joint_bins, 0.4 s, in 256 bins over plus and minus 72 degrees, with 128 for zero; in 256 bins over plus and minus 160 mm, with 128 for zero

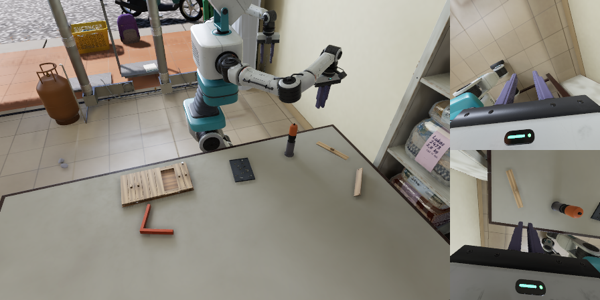R joints 99 65 -88 97 -85 100 -59, 460 -370 991, 0 0 -100, -100 -2 0, 14. L joints 110 44 -99 115 -75 89 141, 400 171 992, 1 0 -100, 95 -30 1, 43. Torso joints 349. Base. Camera -302 -1392 1761, 20 72 -66, 96 -28 -2

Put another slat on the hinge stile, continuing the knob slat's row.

128 128 128 128 128 128 128 27 128 128 128 128 128 128 128 86 128 139 128 128
